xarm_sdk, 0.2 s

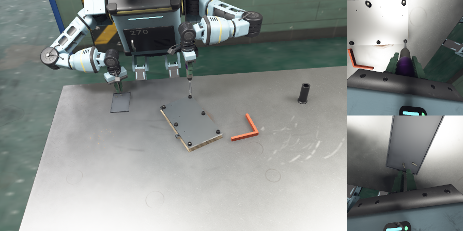R 279 -186 35, 0 0 -100, 49 -87 0, 9. L 377 193 213, 0 0 -100, -99 -17 0, 34. Base. Camera 1749 168 1287, -70 -4 -71, 2 100 -8
right.set_servo_cartesian([278.5, -186.3, 34.9, 180.0, -0.1, 29.0])
right.set_gripper_position(73)
left.set_servo_cartesian([376.8, 193.3, 213.0, -179.8, -0.2, -80.5])
left.set_gripper_position(264)
base.move(0.0, 0.0, 0.0)

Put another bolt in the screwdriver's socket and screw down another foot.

right.set_servo_cartesian([278.5, -186.2, 34.9, 180.0, -0.1, 29.0])
right.set_gripper_position(75)
left.set_servo_cartesian([377.6, 189.2, 208.0, -179.7, -0.2, -80.5])
left.set_gripper_position(2)
